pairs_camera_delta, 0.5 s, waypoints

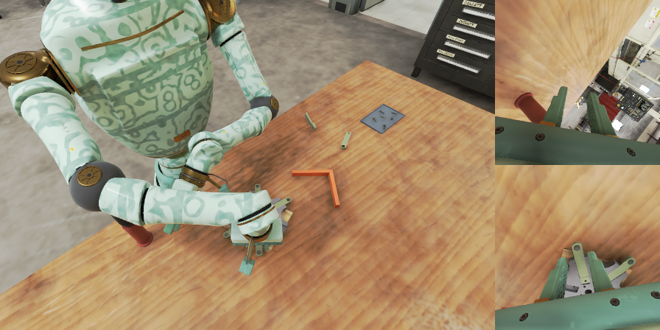R 28 205 653, 7 56 82, -100 4 6, 31. L -187 154 637, -40 92 -2, -9 -6 -99, 31. Base. Camera 712, -7 -61 -79

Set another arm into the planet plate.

R: position x=-1 y=-12 z=-16 rotation rx=+0.1 ry=-0.3 rz=+0.0 | L: position x=+1 y=-1 z=-1 | base forward=+0 left=-1 turn_left=+0.0
